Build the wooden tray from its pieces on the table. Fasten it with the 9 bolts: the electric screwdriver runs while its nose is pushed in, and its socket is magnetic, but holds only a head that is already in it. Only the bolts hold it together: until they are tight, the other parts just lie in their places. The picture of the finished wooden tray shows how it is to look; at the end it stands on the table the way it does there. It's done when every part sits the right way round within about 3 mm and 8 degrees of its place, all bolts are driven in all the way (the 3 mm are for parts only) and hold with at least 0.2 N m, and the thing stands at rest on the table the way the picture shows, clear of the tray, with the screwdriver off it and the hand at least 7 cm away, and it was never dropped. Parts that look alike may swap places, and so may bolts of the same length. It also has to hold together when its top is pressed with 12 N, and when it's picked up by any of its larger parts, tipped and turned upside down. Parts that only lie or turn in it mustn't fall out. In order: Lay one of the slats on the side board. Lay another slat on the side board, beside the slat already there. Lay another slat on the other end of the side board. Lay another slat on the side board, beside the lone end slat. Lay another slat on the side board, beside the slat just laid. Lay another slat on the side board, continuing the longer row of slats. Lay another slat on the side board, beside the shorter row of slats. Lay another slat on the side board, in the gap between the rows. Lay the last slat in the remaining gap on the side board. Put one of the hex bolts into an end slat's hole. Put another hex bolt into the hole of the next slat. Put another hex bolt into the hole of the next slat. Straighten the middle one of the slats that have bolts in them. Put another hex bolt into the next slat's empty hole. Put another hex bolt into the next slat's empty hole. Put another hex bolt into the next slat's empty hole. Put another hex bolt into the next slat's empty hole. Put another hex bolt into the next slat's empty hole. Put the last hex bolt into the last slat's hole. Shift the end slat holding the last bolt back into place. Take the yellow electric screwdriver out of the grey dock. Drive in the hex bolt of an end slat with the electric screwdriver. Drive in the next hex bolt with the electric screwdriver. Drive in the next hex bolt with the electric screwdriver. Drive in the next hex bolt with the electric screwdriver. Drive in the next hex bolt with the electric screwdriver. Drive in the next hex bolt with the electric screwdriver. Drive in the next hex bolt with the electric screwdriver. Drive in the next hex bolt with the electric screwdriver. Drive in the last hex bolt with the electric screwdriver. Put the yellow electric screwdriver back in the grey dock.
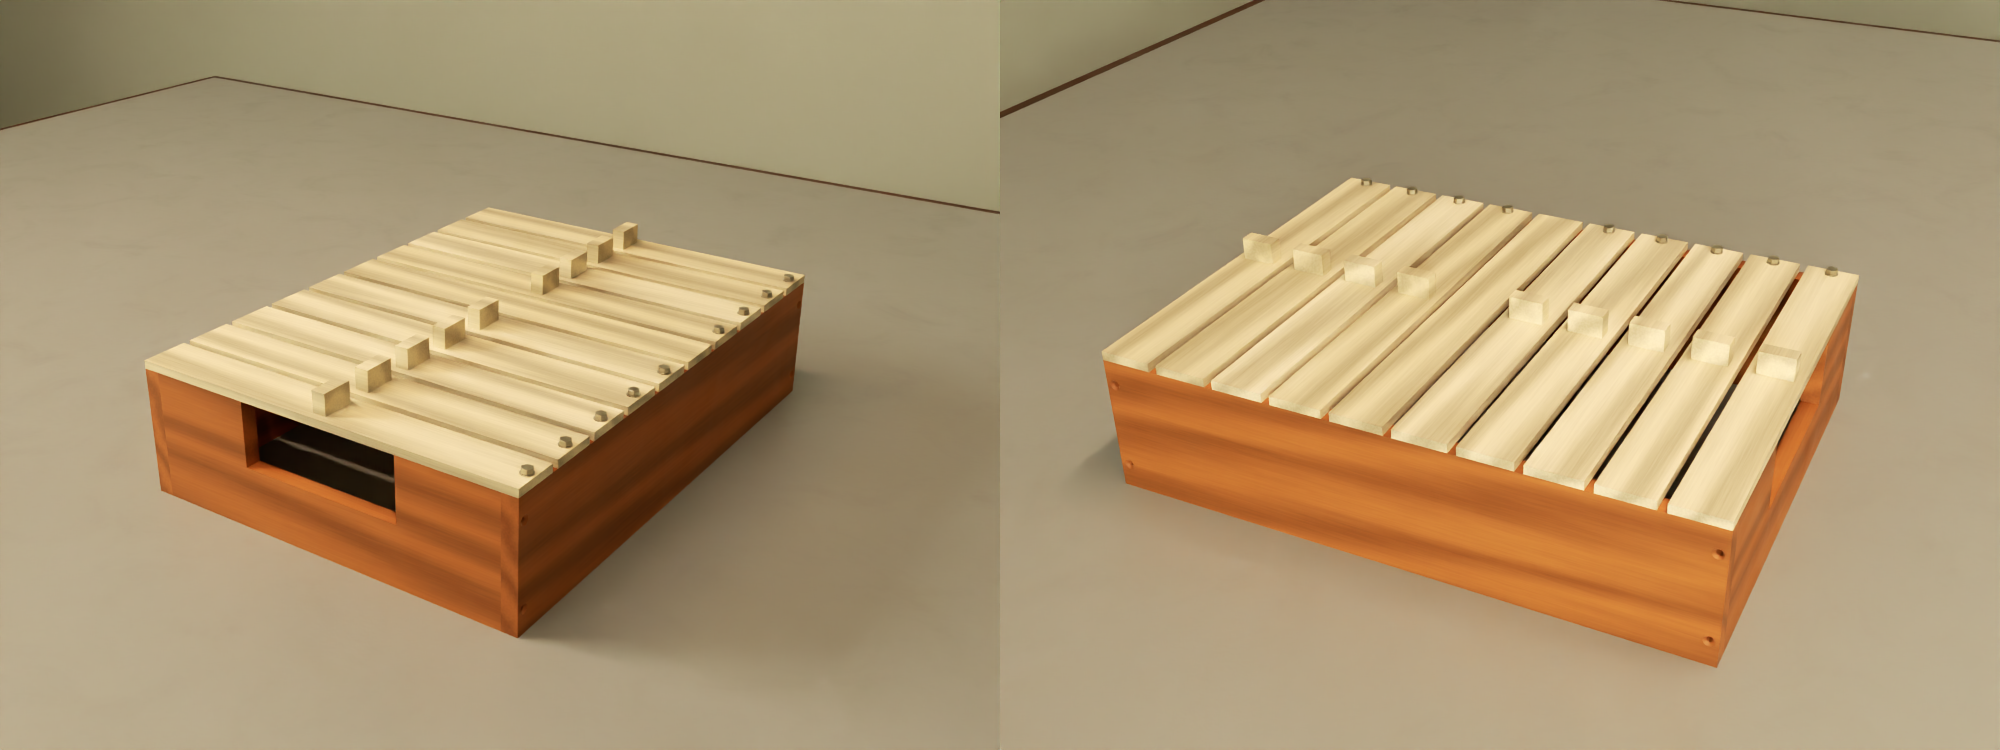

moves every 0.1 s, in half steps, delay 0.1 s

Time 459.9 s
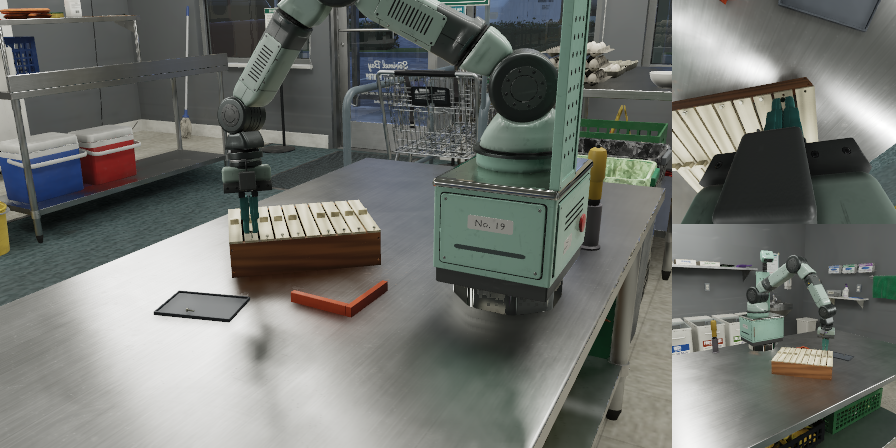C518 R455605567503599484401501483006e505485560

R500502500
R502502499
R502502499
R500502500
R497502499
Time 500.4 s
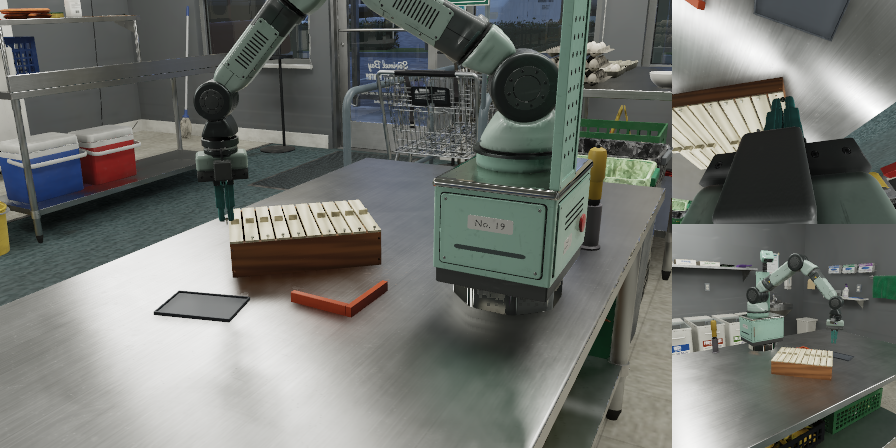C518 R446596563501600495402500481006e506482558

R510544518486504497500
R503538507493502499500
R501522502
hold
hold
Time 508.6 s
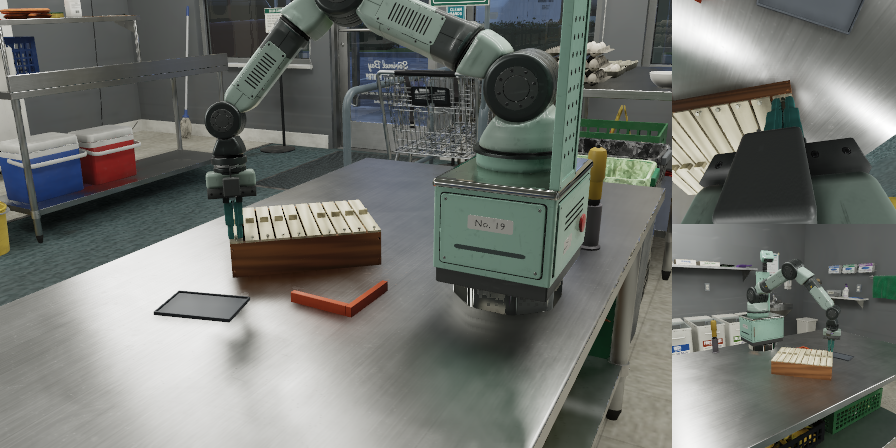C518 R448606565503599488402500483006e506492575

hold
hold
hold
hold
hold
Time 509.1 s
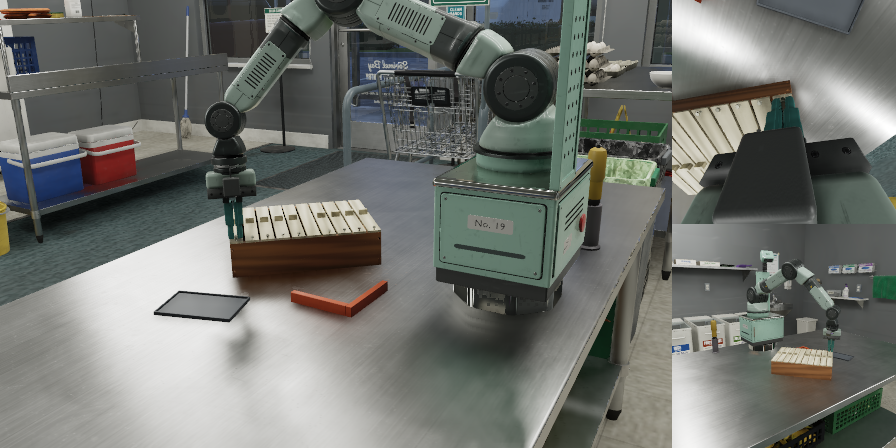C518 R448606565503599488402500483006e506492575

hold
hold
hold
hold
hold
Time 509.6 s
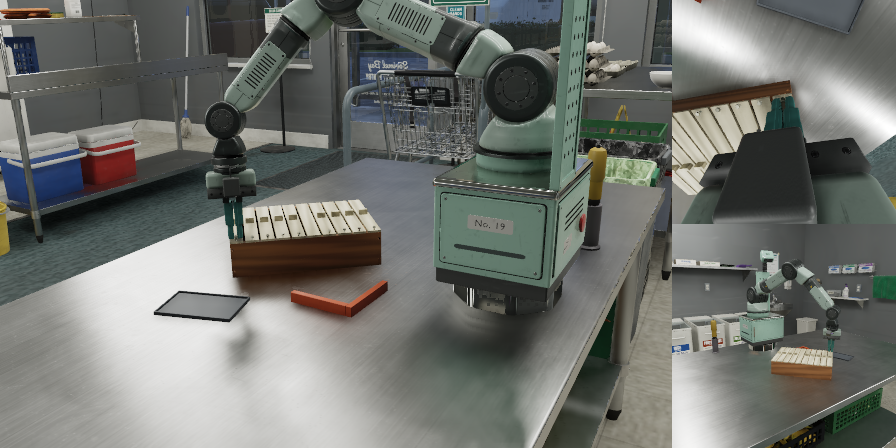C518 R448606565503599488402500483006e506492575

hold
hold
hold
hold
hold
hold
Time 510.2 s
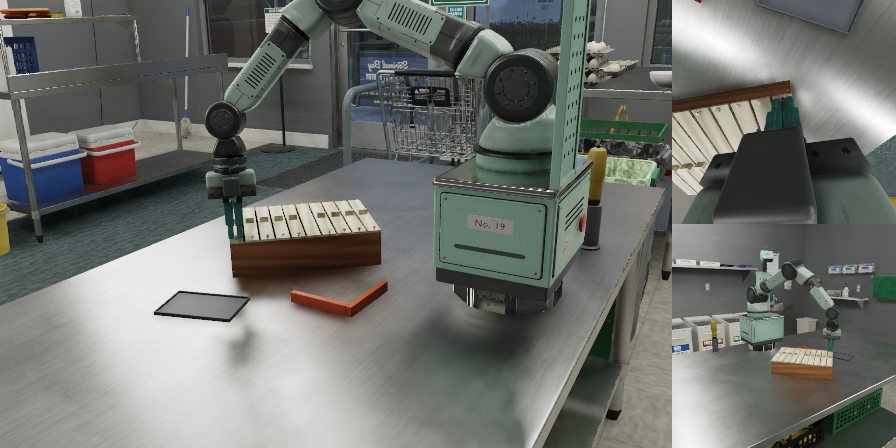C518 R448606565503599488402500483006e506492575

hold
hold
hold
hold
hold
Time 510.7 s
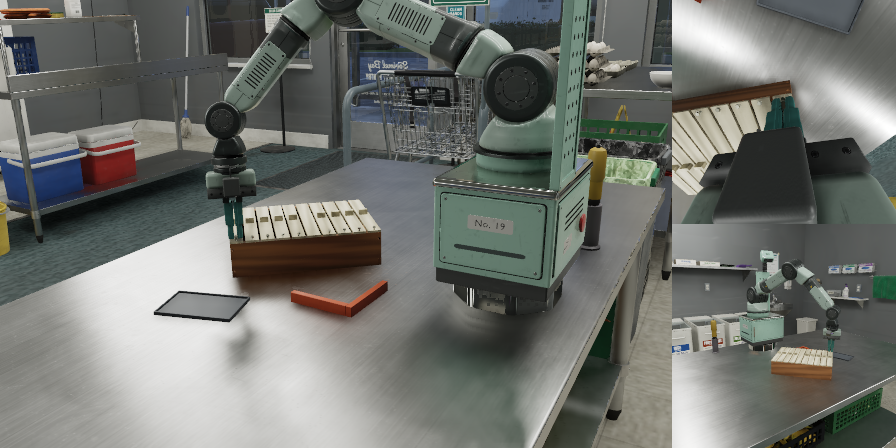C518 R448606565503599488402500483006e506492575

hold
hold
hold
hold
hold
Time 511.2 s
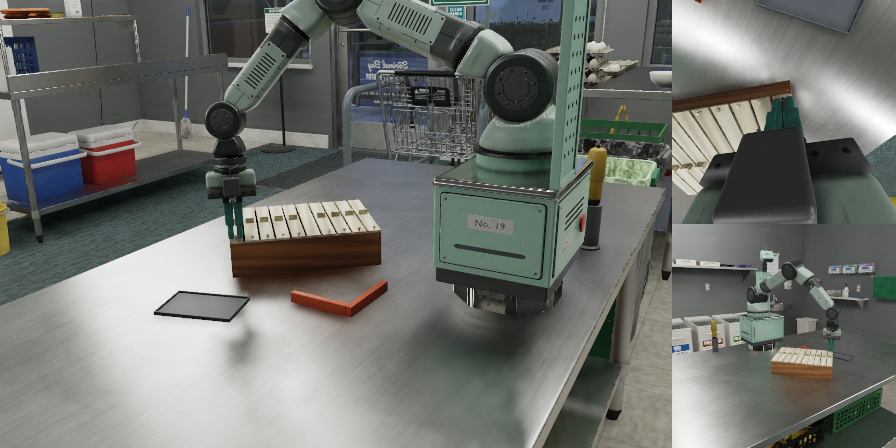C518 R448606565503599488402500483006e506492575

hold
hold
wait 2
R501502502
hold
hold
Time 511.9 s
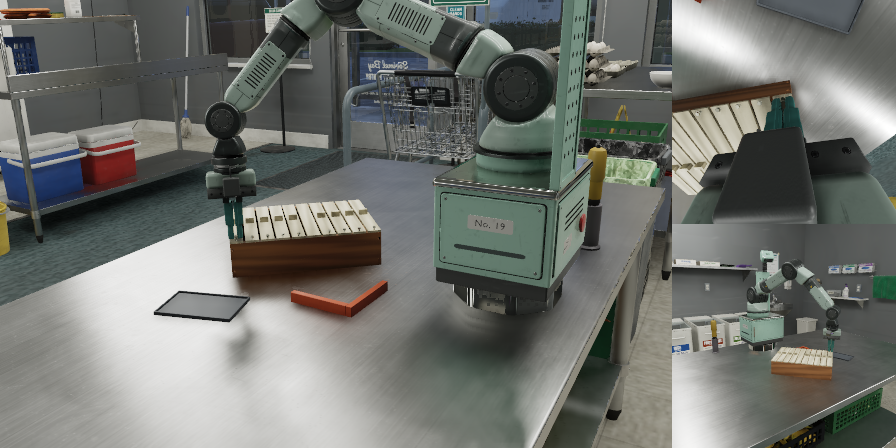C518 R448606565502599488402500483006e506491575

hold
hold
hold
hold
hold
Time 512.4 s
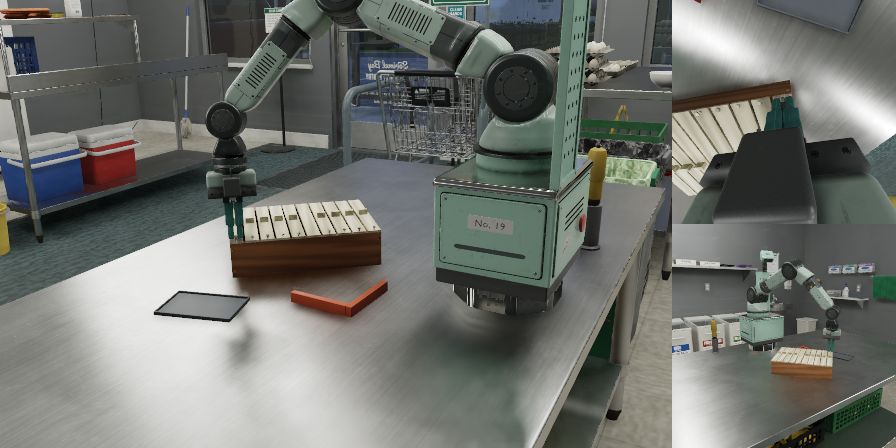C518 R448606565502599488402500483006e506491575

hold
hold
hold
hold
hold
Re501504508
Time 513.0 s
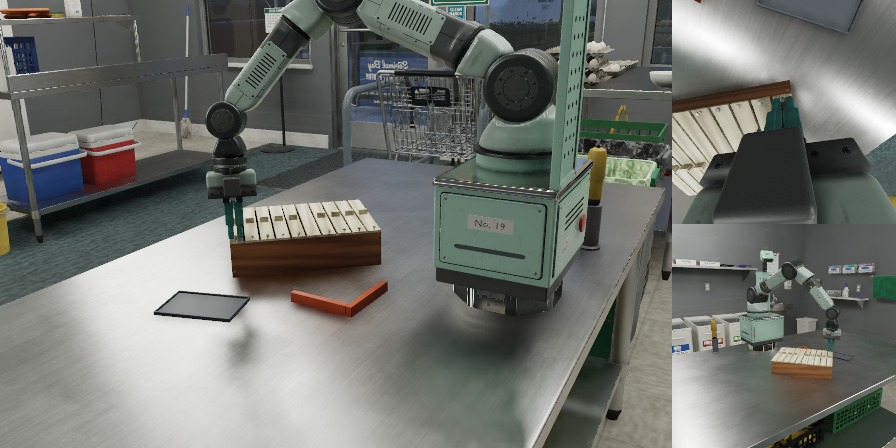C518 R448606565502599488402500483006e506491575

hold
hold
hold
hold
hold
hold
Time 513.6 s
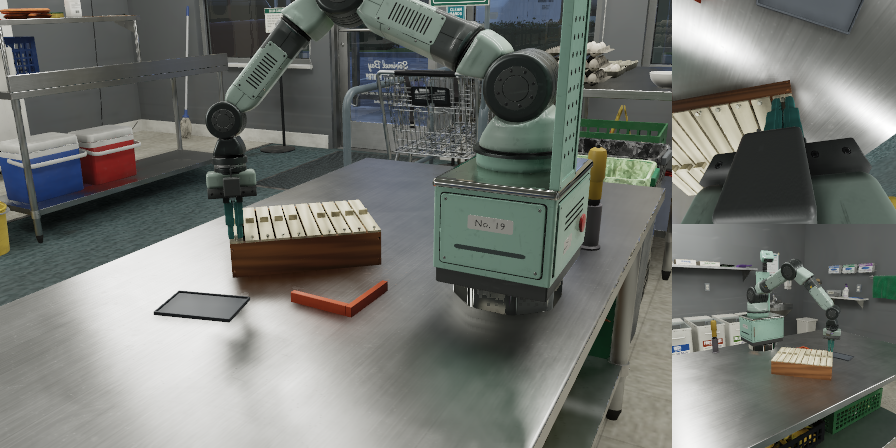C518 R448606565502599488402500483006e506492576

hold
hold
hold
hold
hold
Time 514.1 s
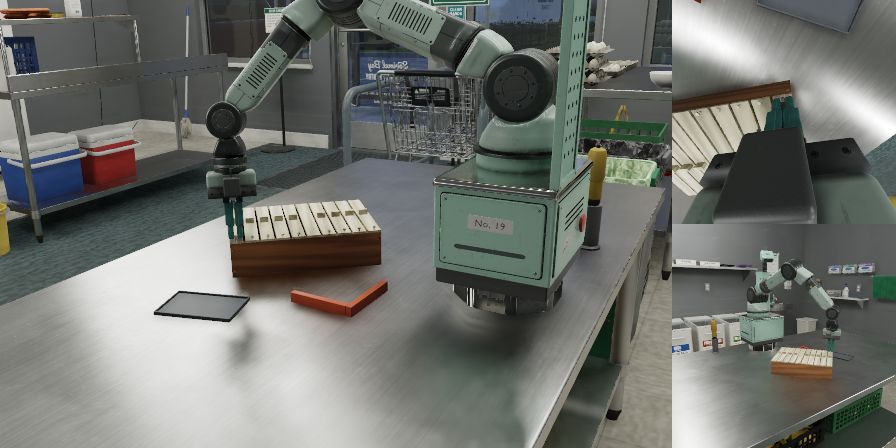C518 R448606565502599488402500483006e506492576

hold
hold
hold
hold
hold
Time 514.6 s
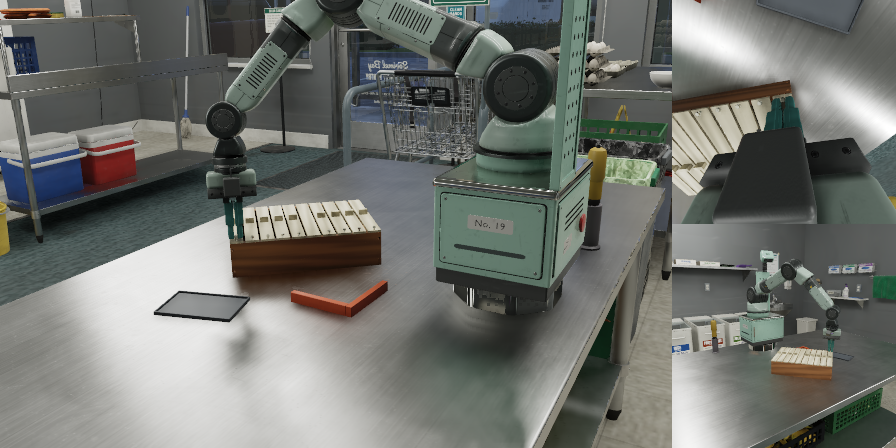C518 R448606565502599488402500483006e506492576

hold
hold
hold
hold
hold
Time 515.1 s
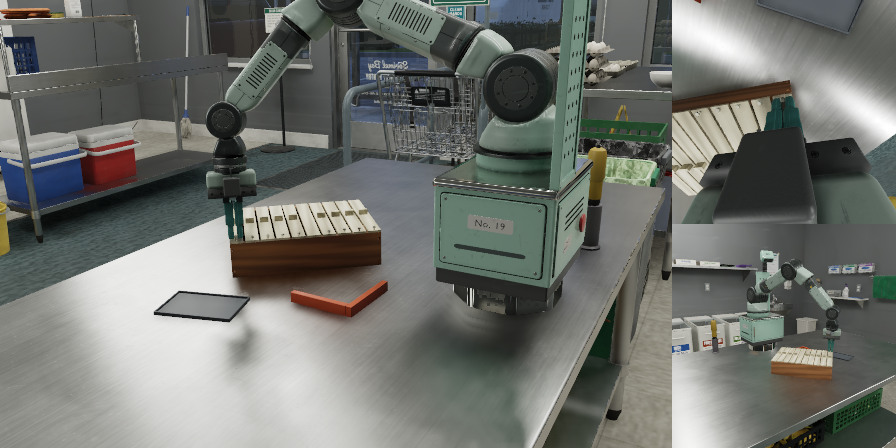C518 R448606565502599488402500483006e506492576

hold
hold
hold
hold
hold
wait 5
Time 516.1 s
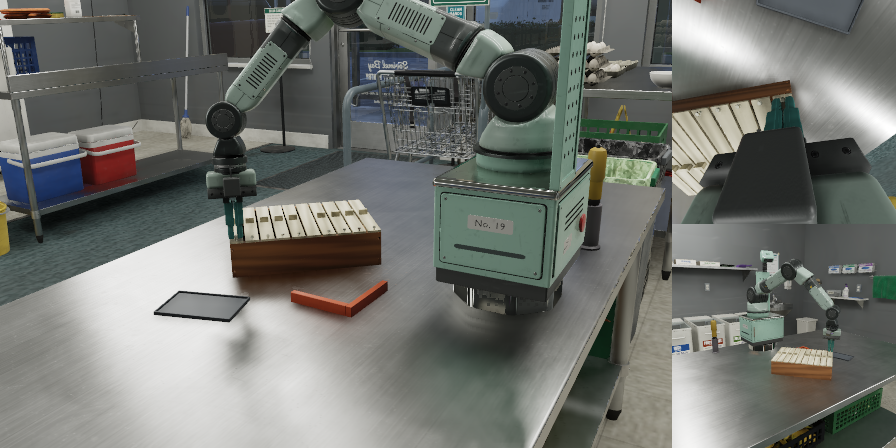C518 R448606565502599488402500483006e506492576

hold
hold
hold
hold
hold
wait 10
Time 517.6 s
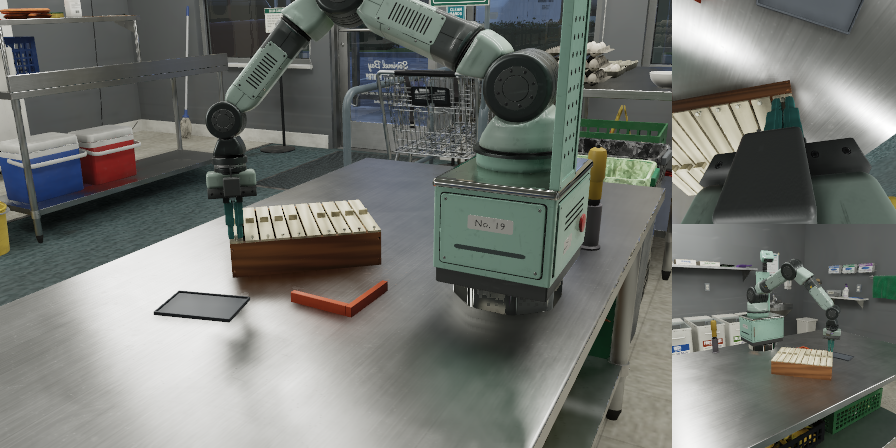C518 R448606565502599488402500483006e506492576

hold
hold
hold
hold
hold
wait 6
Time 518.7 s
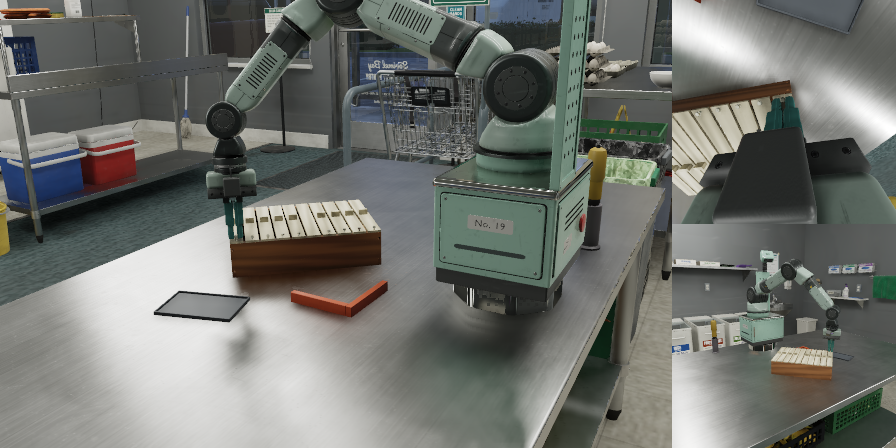C518 R448606565502599488402500483006e506492576

hold
hold
hold
hold
hold
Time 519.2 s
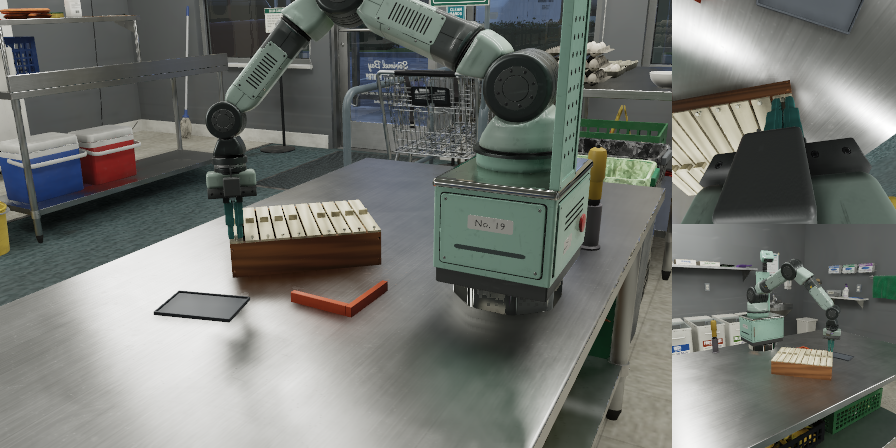C518 R448606565502599488402500483006e506492576

hold
hold
R502502499
hold
hold
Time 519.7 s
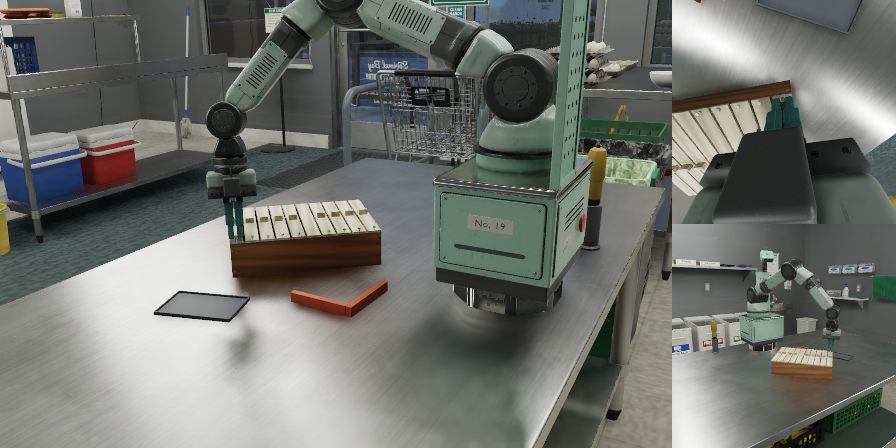C518 R448606565502599488402500483006e506492576

hold
hold
hold
hold
hold
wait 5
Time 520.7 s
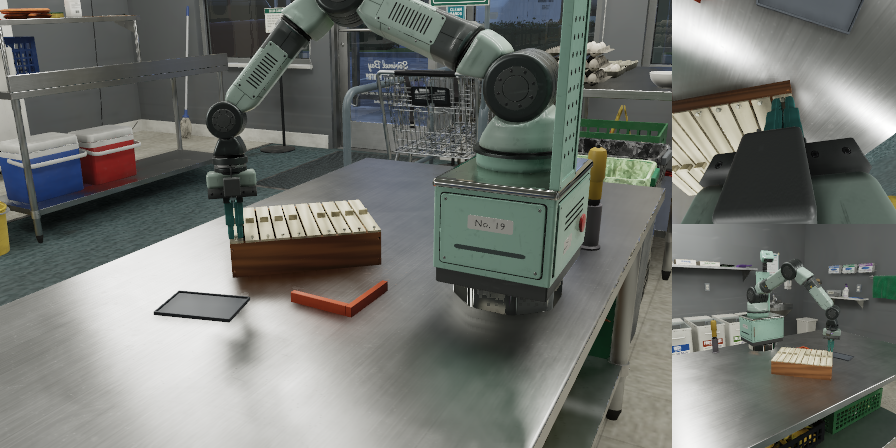C518 R448606565502599489402500483006e506492576

hold
Re501506508
hold
hold
hold
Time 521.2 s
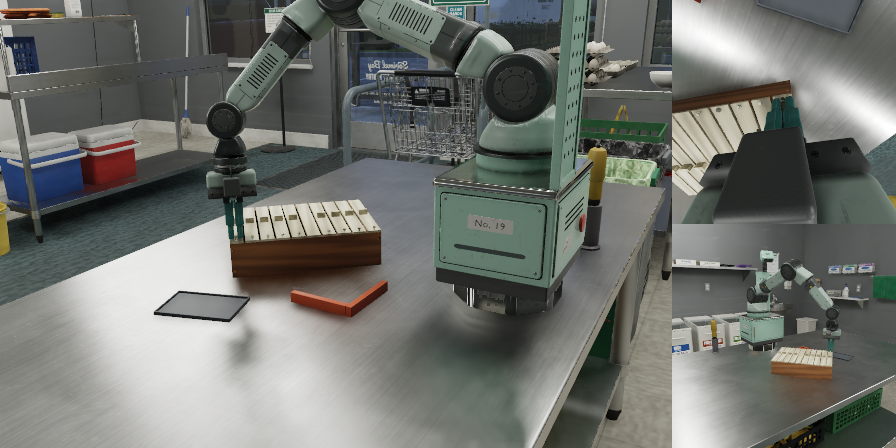C518 R448606565502599489402500483006e506492577

hold
hold
hold
hold
hold
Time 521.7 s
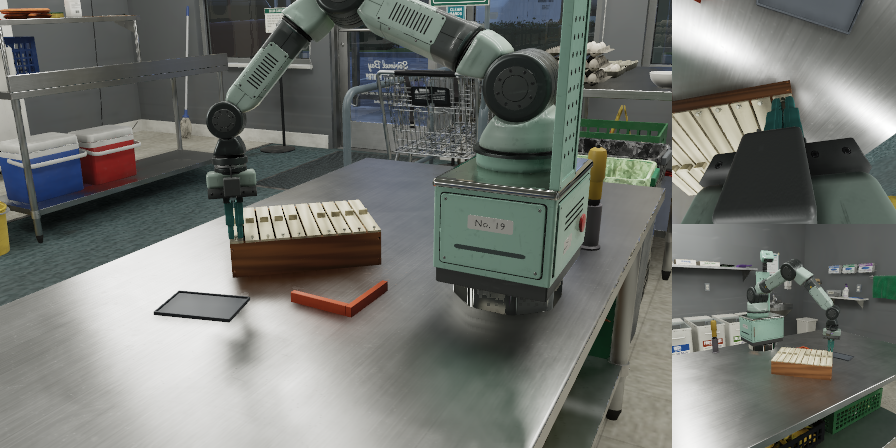C518 R448606565502599489402500483006e506492577

hold
hold
hold
hold
hold
hold
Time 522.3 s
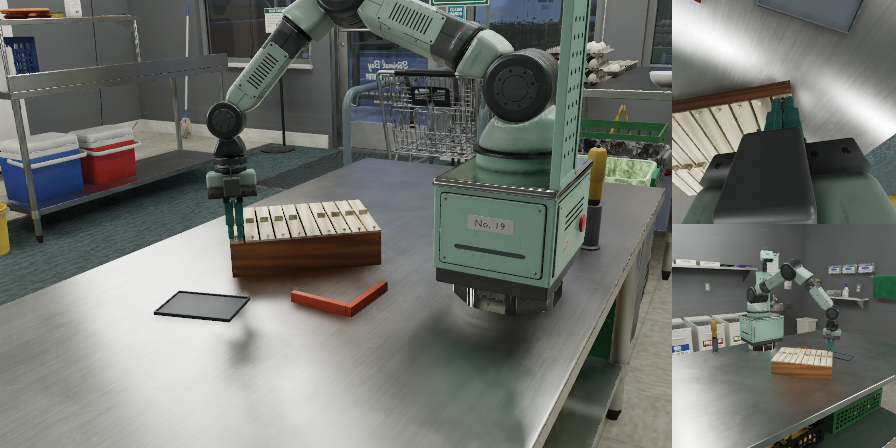C518 R448606565502599489402500483006e506492577

hold
hold
hold
hold
hold
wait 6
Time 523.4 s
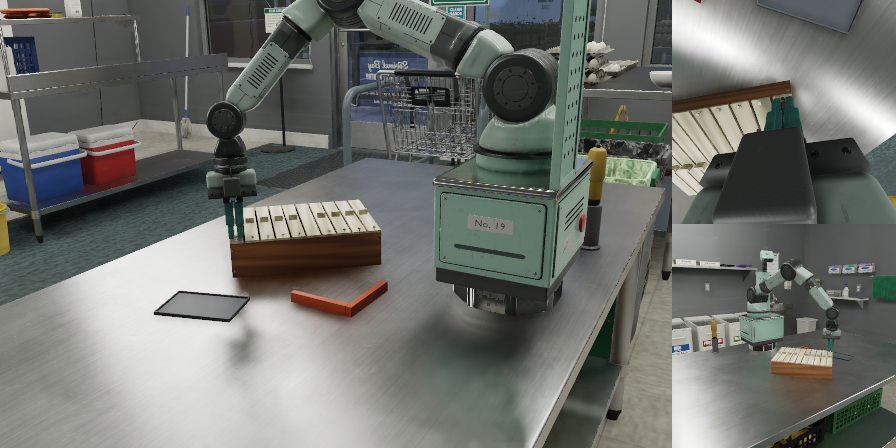C518 R448606565502599489402500483006e506492577

hold
hold
hold
hold
hold
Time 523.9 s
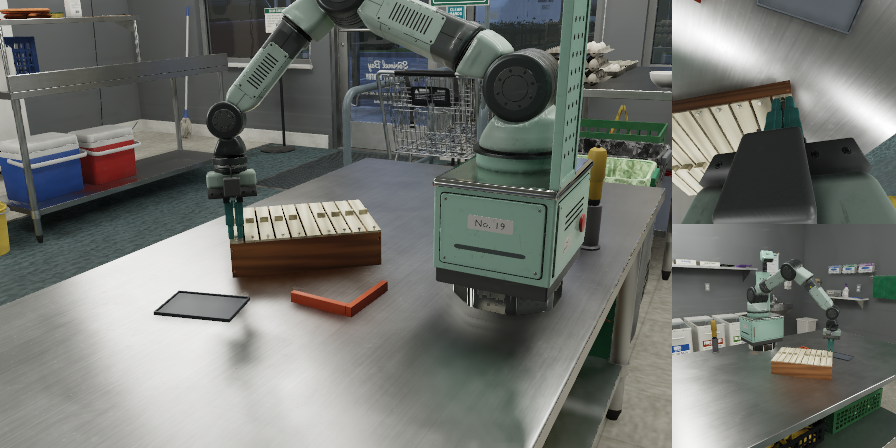C518 R448606565502599489402500483006e506492577

hold
hold
hold
hold
hold
R499502498
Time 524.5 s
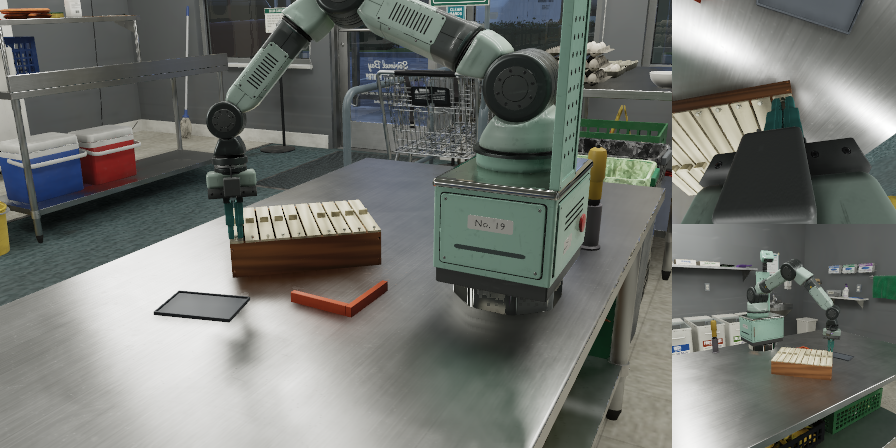C518 R448606565502599489402500483006e506492577

hold
R498502496
hold
hold
hold
hold
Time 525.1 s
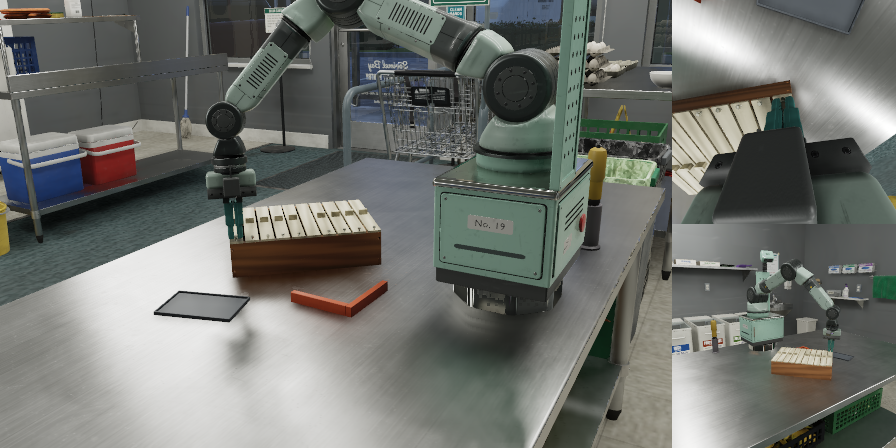C518 R448606565502599489402500483006e506492576

hold
hold
hold
hold
hold
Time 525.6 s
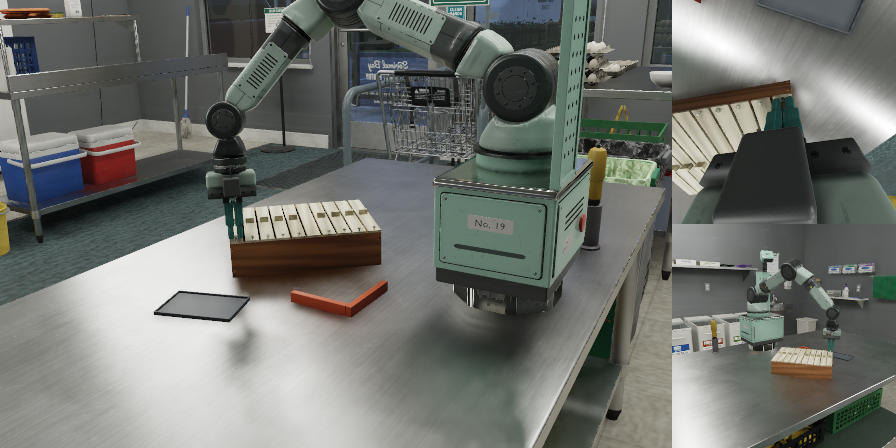C518 R448606565502599489402500483006e506492576

hold
hold
hold
hold
hold
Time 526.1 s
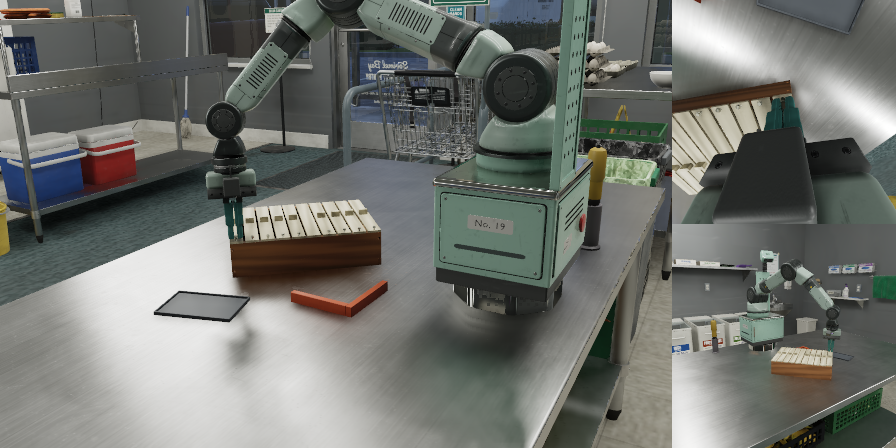C518 R448606565502599489402500483006e506492576

Re502506510
hold
hold
hold
hold
hold
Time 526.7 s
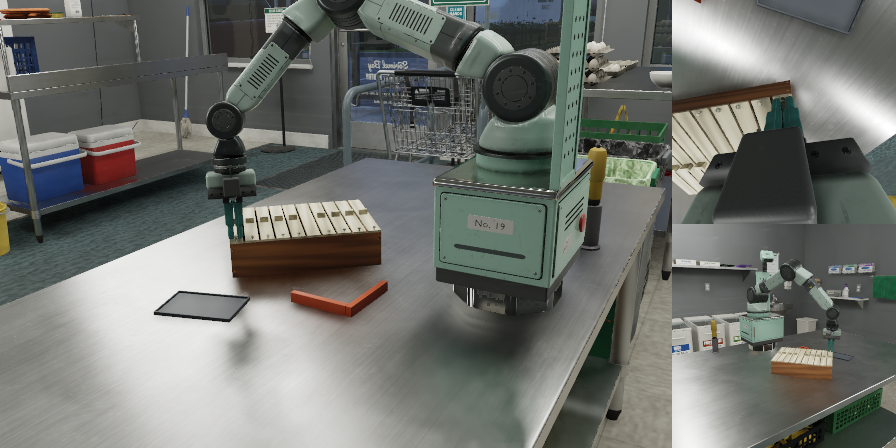C518 R448606565502599489402500483006e507493578

hold
hold
hold
hold
hold
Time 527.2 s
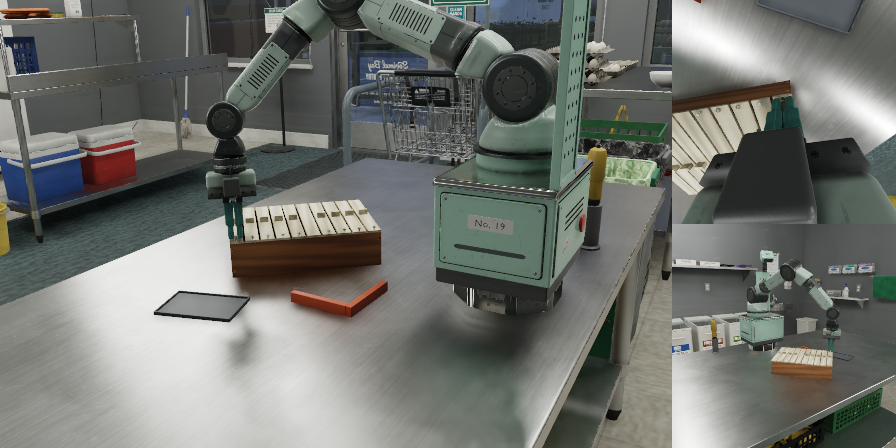C518 R448606565502599489402500483006e507493578

hold
hold
hold
hold
hold
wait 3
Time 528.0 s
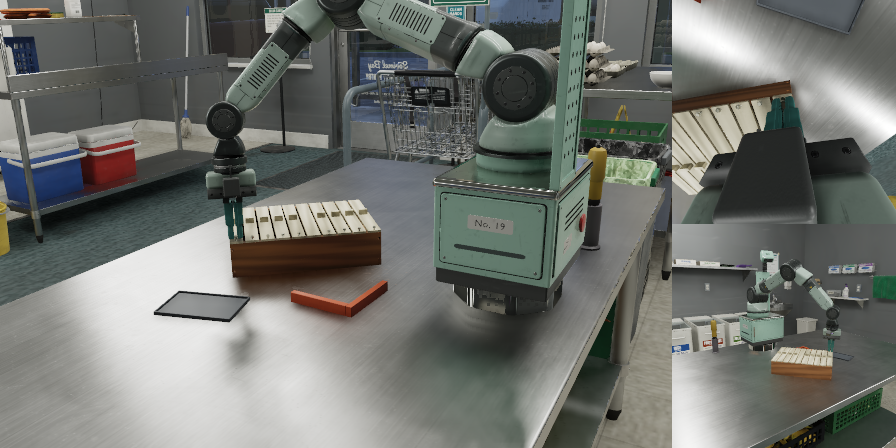C518 R448606565502599489402500483006e507493578

hold
hold
hold
hold
hold
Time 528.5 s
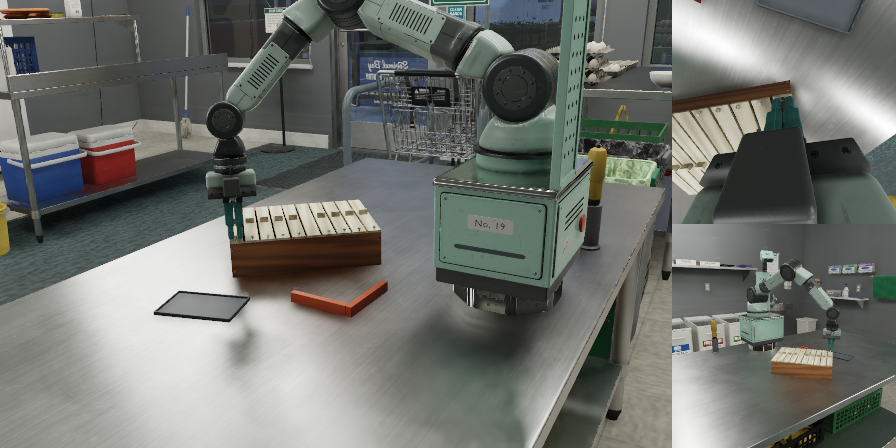C518 R448606565502599489402500483006e507493578

hold
hold
hold
hold
hold
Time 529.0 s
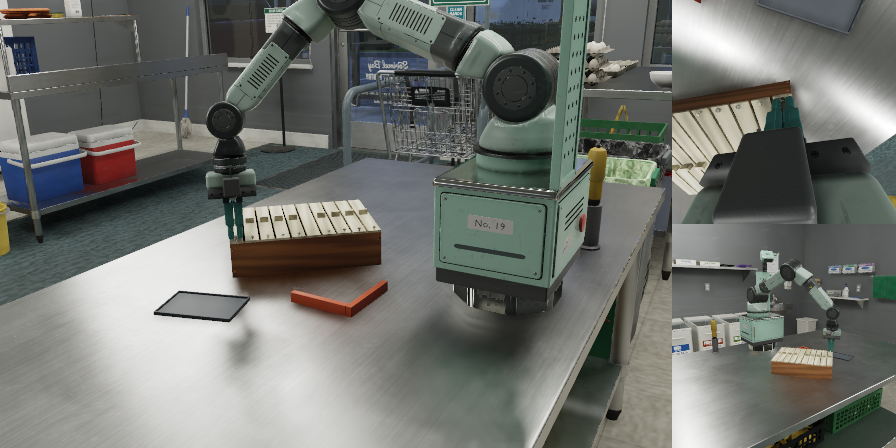C518 R448606565502599489402500483006e507493578

hold
hold
hold
hold
hold
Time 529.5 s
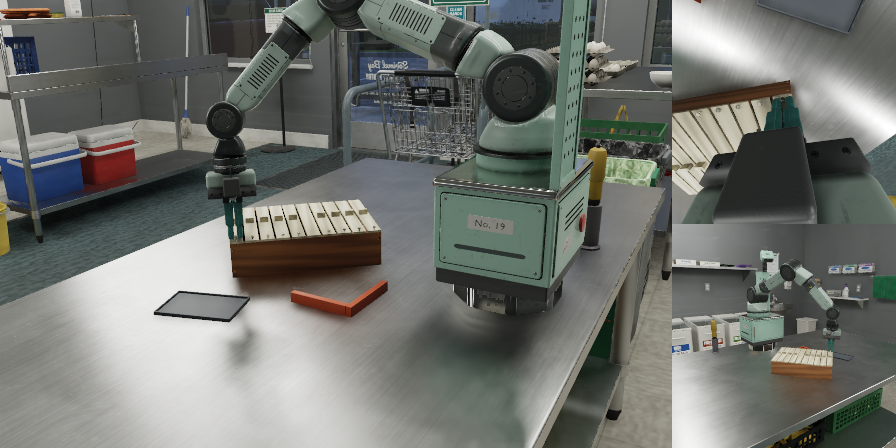C518 R448606565502599489402500483006e507493578

hold
hold
hold
hold
hold
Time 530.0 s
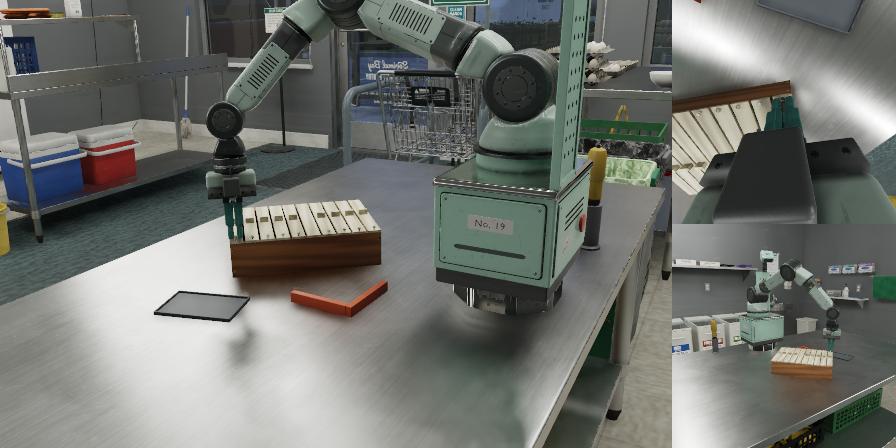C518 R448606565502599489402500483006e507493578

R501500497
R502502499
hold
hold
hold
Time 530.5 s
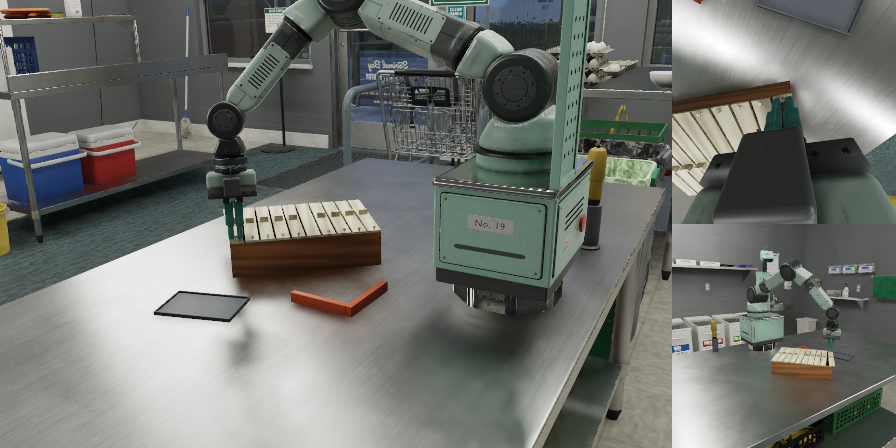C518 R448606565502599489402500483006e507493578

hold
hold
hold
hold
hold
hold
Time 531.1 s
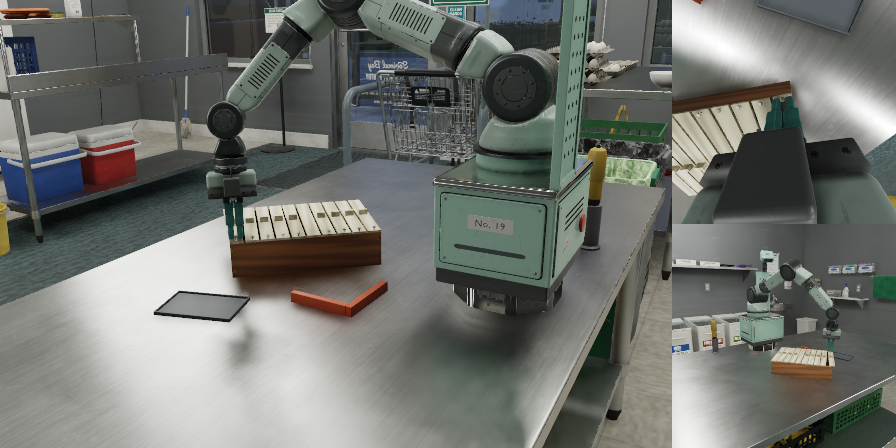C518 R448606565502599489402500483006e507493578

hold
hold
hold
hold
hold
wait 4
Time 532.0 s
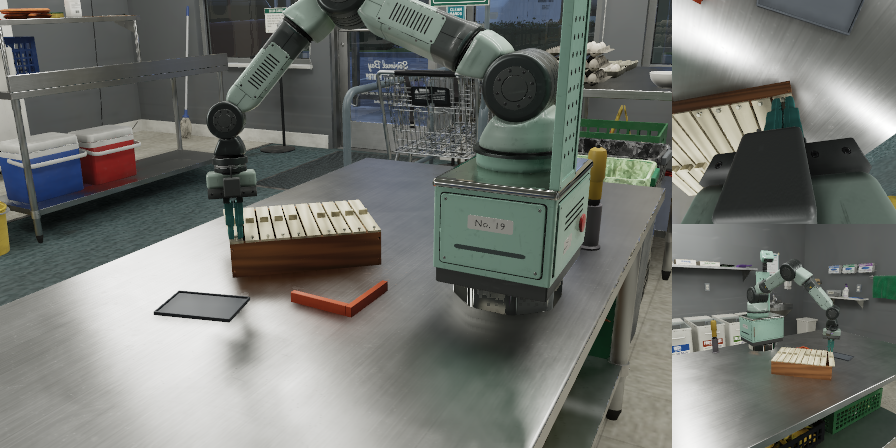C518 R448606565502599489402500483006e507493578

hold
hold
hold
hold
hold
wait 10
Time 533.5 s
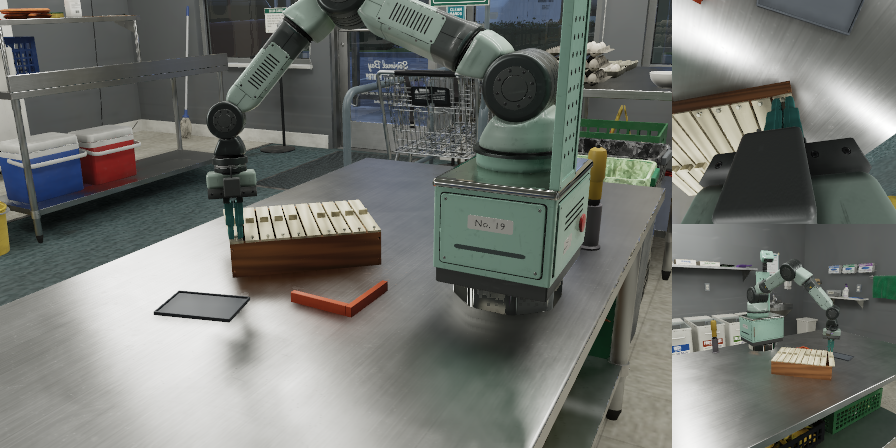C518 R448606565502599489402500483006e507493578

hold
hold
hold
hold
hold
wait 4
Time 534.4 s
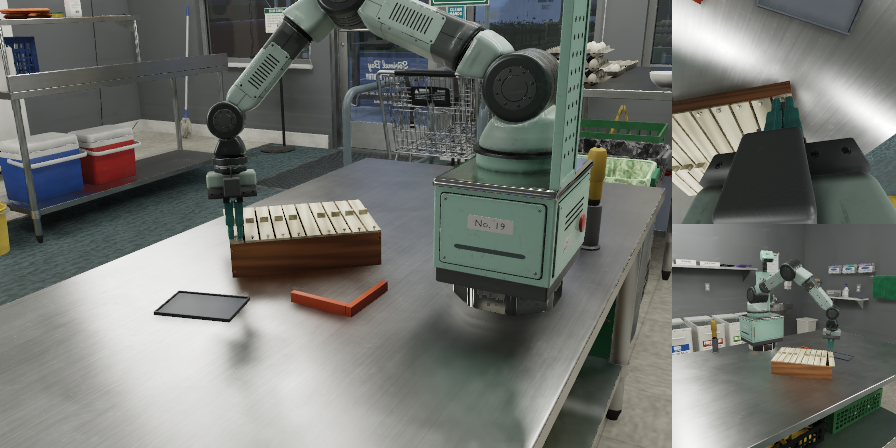C518 R448606565502599489402500483006e507493578

hold
hold
hold
hold
hold
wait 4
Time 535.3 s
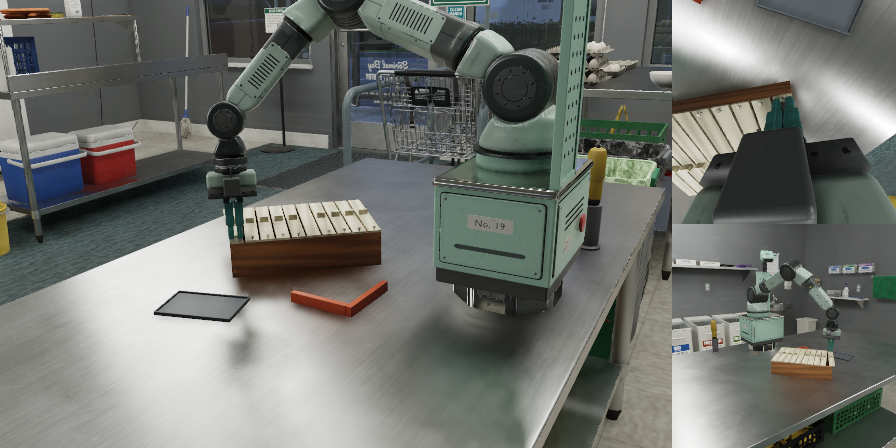C518 R448606565502599489402500483006e507493578

hold
hold
hold
hold
hold
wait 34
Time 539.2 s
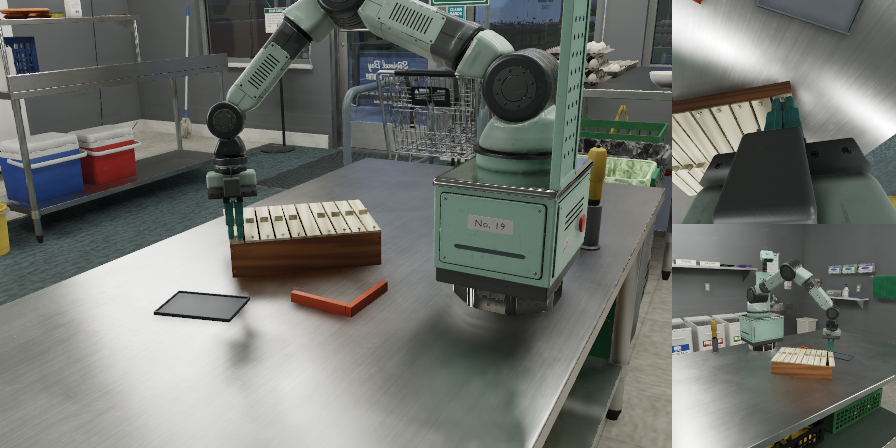C518 R448606565502599489402500483006e507493578

hold
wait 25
R502500499500500500515
R502500499500500500507
hold
hold
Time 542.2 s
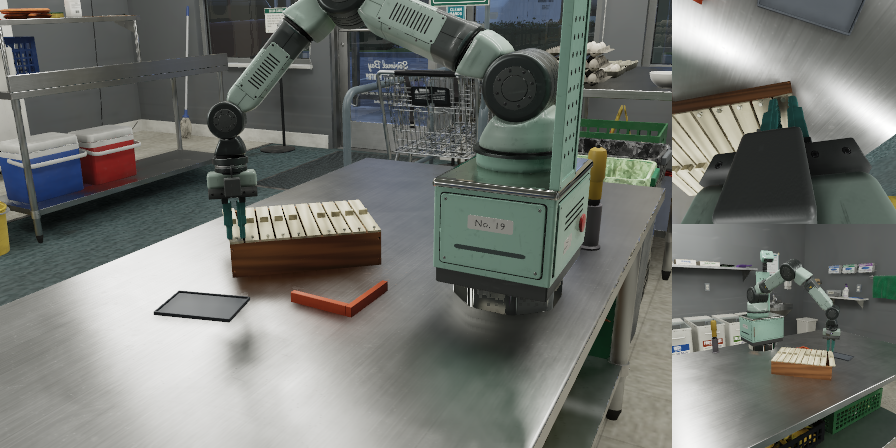C518 R448606565502599488402500483021e507492578

hold
R498500501
R498490501500504500511
R498470501500510500500
R498454505502524499500
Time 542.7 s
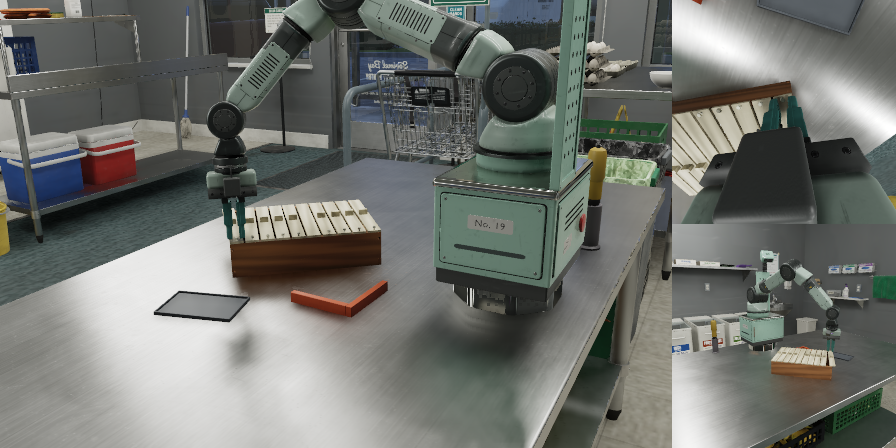C518 R448606565502599489401500484019e507492578

R498446510504544500500
R497452519504558500500
R494462528504566498500
R491474536506570498500
R490484539506570498500
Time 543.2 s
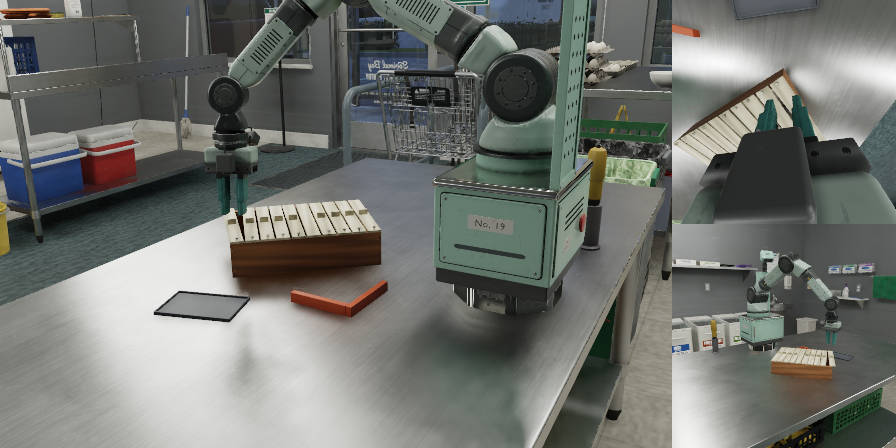C518 R447593569498600492405500531024e511481573

R489490541506568498500
R488496544505566496500
R487500542505568496500
R489504546502568495500
R489508546503562497500
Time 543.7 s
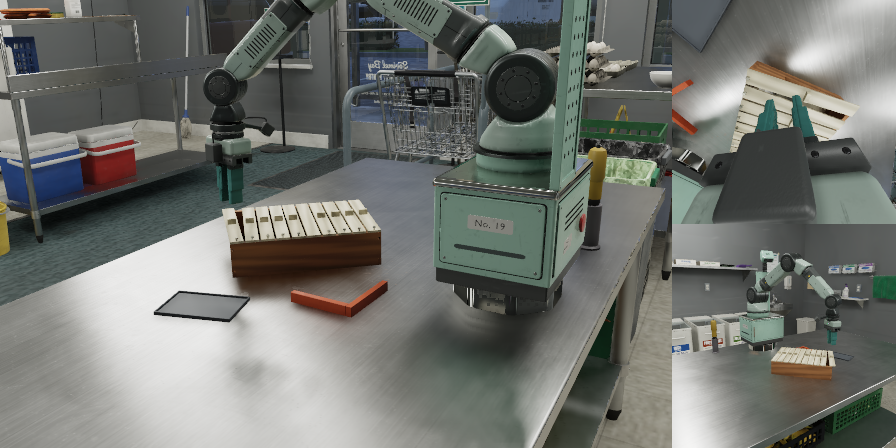C518 R444591580498600499442500581024e508483569

R492518544503556497500
R495528535501542497500
R497536525501526497500
R497532514
R498518505500504500500
